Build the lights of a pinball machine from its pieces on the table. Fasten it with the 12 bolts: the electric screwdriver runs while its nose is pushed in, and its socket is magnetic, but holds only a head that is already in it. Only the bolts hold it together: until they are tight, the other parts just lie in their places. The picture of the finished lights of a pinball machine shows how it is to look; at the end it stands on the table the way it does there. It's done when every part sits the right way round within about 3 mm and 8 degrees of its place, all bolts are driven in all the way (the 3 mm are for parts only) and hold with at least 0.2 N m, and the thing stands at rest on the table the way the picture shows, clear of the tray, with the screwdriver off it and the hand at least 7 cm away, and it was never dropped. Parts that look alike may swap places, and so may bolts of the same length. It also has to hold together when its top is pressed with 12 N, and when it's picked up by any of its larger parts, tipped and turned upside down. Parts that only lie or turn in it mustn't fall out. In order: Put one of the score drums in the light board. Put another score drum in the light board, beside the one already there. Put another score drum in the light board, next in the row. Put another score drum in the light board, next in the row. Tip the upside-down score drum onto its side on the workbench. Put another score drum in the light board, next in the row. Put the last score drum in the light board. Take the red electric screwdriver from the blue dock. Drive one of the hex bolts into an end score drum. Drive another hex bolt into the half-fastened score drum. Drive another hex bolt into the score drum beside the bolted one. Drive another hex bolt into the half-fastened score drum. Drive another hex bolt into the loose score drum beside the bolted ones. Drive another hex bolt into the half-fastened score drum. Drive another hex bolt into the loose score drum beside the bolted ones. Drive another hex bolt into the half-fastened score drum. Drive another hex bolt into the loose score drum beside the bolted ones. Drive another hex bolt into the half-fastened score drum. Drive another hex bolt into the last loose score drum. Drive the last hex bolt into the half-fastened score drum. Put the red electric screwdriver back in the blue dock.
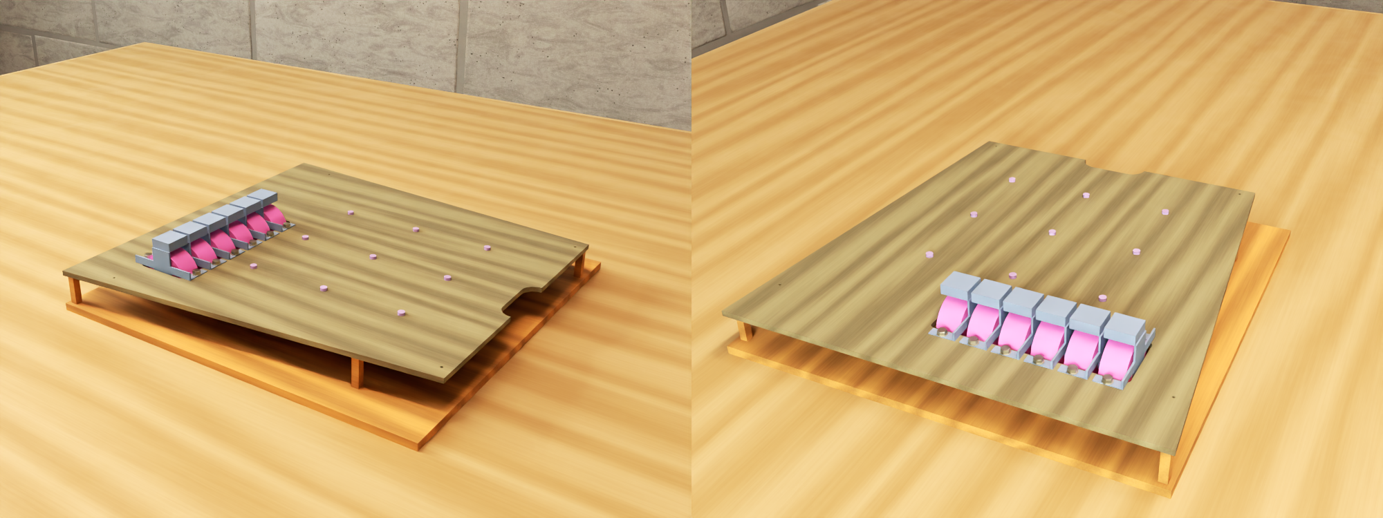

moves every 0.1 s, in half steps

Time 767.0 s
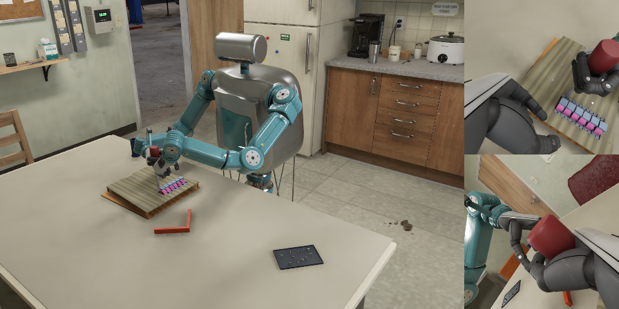C525 R430679616594502467467508406000t534565602i520539567m505538566e431688715 L435682597528568568585450516014t515474624i515432625m507456574e510662577

hold
hold
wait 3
Rt500502499m500508492
hold
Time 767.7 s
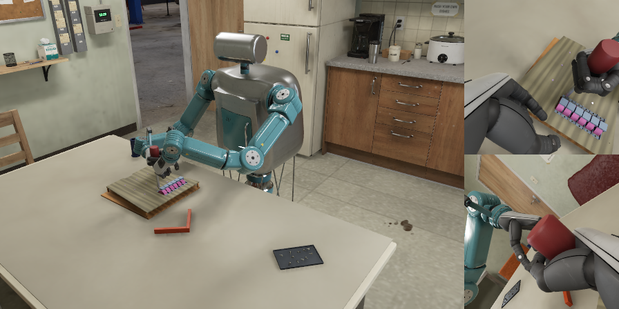C525 R430679616594502467467508406000t534566601i520539567m505538566e431688715 L435682597528568568585450516014t515474624i515432625m507456574e510662577

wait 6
Rt499502499
hold
hold
hold
R500500500
R498504502
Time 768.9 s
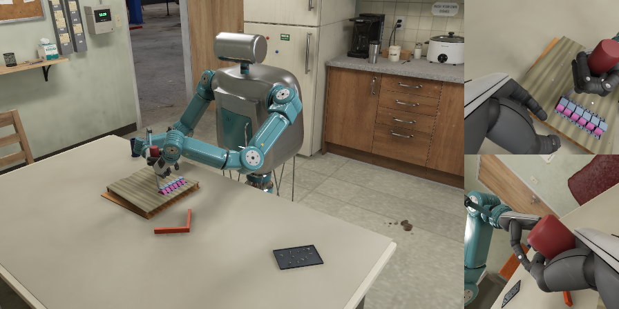C525 R430679616594502467467508406000t534565602i520539567m505538566e431688715 L435682597528568568585450516014t515474624i515432625m507456574e510662577

R499508504500500500500
R500508502
R500504500
R500502500
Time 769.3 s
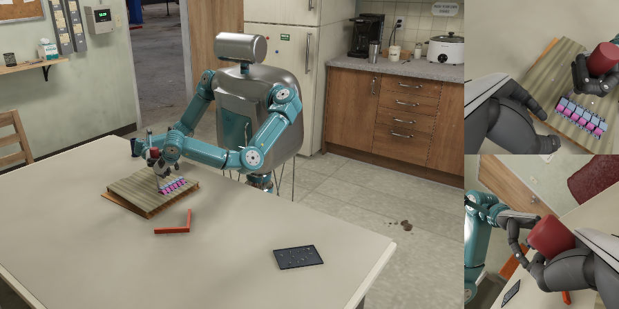C525 R430681616594501467467508406000t534565602i520539567m505538566e431688716 L435682597528568568585450516014t515474624i515432625m507456574e510662577

Ri502508490
hold
hold
hold
hold
Rm501508492
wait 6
Ri501509490
Rm500508493
hold
hold
hold
Rm499508492
hold
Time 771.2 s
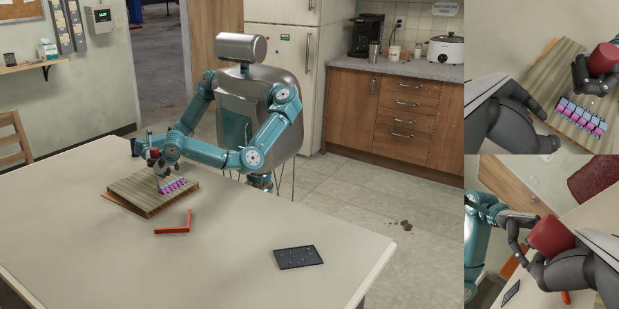C525 R430681616594502467467508406000t535565602i520538567m505538566e431688716 L435682597528568568585450516014t515474624i515432625m507456574e510662577

hold
Rt500503499
hold
hold
Rm501508492
hold
Rt499503498
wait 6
Rt499503497m500508493
hold
hold
hold
hold
Rt499502499
hold
hold
hold
Ri501509490
hold
hold
hold
Rt499502499m500508492
hold
hold
hold
R500500500
R500502500498500502500
R500504500
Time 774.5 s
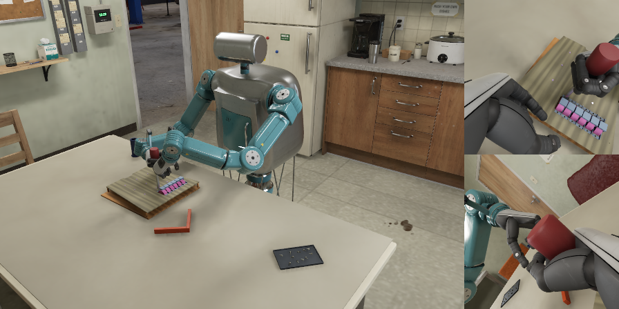C525 R430681616594502467467508406000t534565602i520539567m505538566e431689715 L435682597528568568585450516014t515474624i515432625m507456574e510662577

R500504502
hold
R498502500
hold
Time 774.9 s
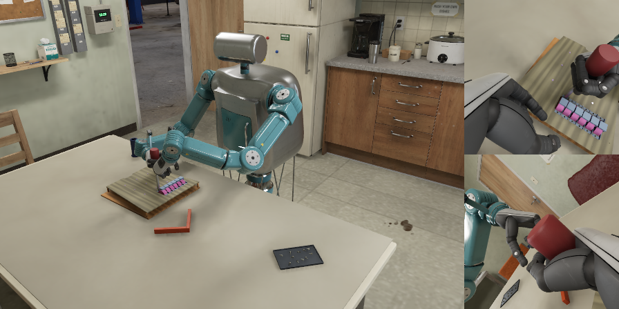C525 R430682617594502467467507406000t534565602i520539567m505538566e432689715 L435682597528568568585450516014t515474624i515432625m507456574e510662577

hold
R500500500
hold
R502502500
hold
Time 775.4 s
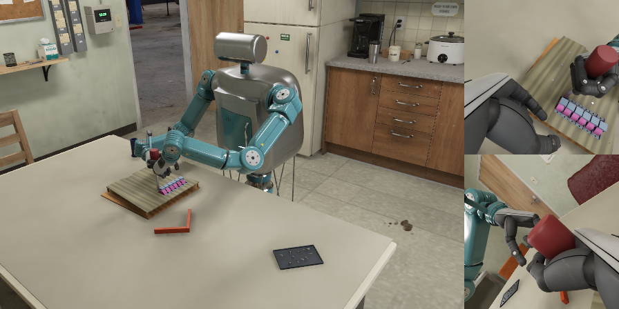C525 R430683616594502467467507406000t534565602i520539567m505538566e432689715 L435682597528568568585450516014t515474624i515432625m507456574e510662577

hold
R500498500
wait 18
Ri502509491
hold
hold
hold
Rt500502499
hold
hold
hold
hold
Rt499502499i501508490
hold
hold
hold
hold
Rm501508492
hold
hold
hold
hold
hold
hold
Rm500508493
hold
hold
hold
hold
hold
Rm499508492
hold
hold
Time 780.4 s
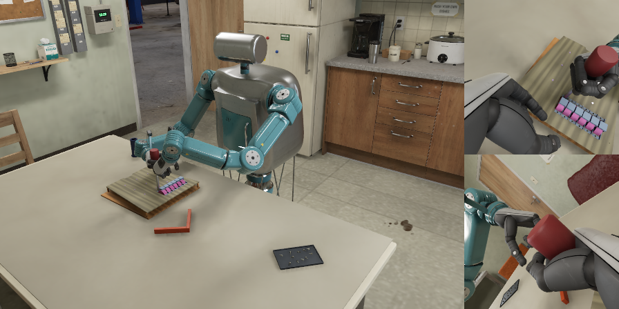C525 R430683616594502467467507406000t535565602i520538567m505538566e432689715 L435682597528568568585450516014t515474624i515432625m507456574e510662577

Rt499503498
R500500498500502500500
hold
R500500500m501508492
R500500500
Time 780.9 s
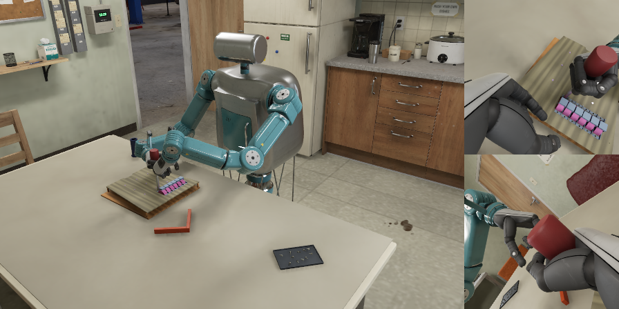C525 R430683616594501466466507406000t535565602i520538567m505538566e432689715 L435682597528568568585450516014t515474624i515432625m507456574e510662577

R500502500
hold
hold
R500502500
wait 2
Ri501509490
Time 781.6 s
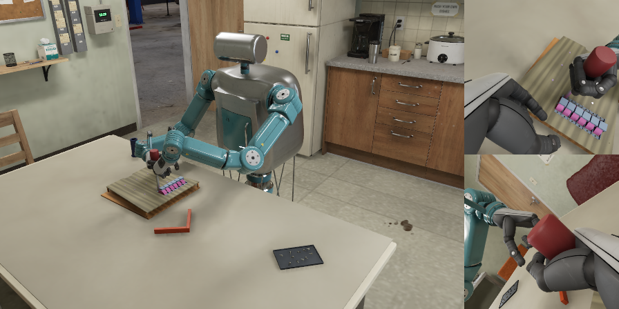C525 R430683616594502466466507406000t535565602i520539567m506538566e432689715 L435682597528568568585450516014t515474624i515432625m507456574e510662577

hold
hold
Rm500508493
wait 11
Rm499508492
hold
hold
hold
Rm500508492
hold
hold
hold
Rm501508492
hold
R500502500
R502504500
hold
R502504500
R502506500
hold
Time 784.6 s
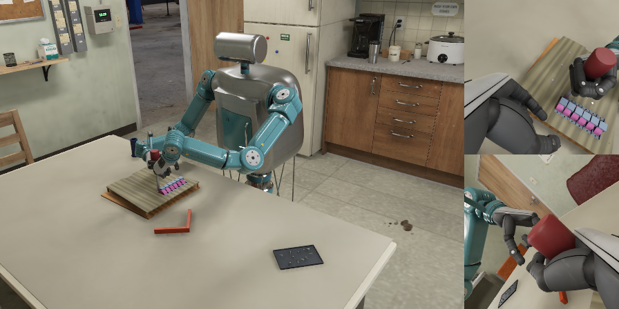C525 R430684616594502466466507406000t535565602i520539567m506538566e432689715 L435682597528568568585450516014t515474624i515432625m507456574e510662577

hold
hold
R500504500
Rm500508493
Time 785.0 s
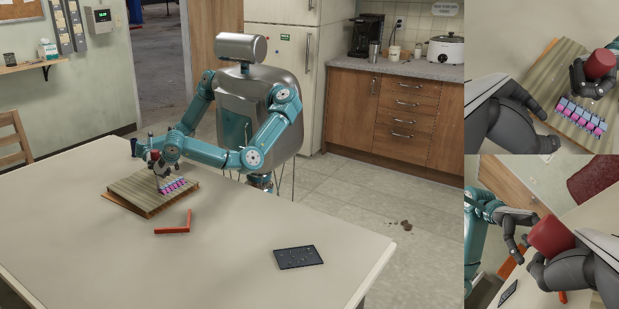C525 R430684616594503466466507406000t535565602i520539567m506538566e432689715 L435682597528568568585450516014t515474624i515432625m507456574e510662577

Rt498502498
R500506500
hold
hold
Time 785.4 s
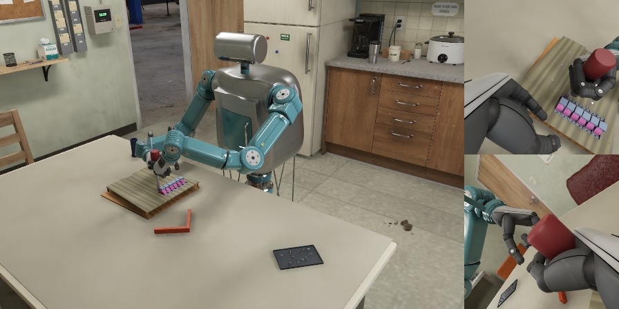C525 R430684616594503466466507406000t534565601i520539567m506538566e432689715 L435681597528568568585450516014t515474624i515432625m507456574e510662577

hold
Rm499508492
R500506500t499502499
hold
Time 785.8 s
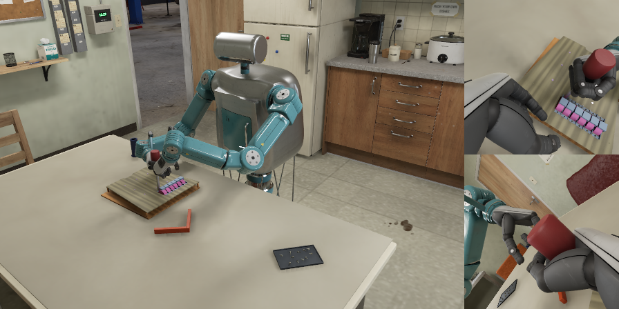C525 R430684616594503466466507406000t534565601i520538567m505538566e432689715 L435681597528568568585450516014t515474624i515432625m507456574e510662577

Rt500502499
hold
R500506500
Rm500508493
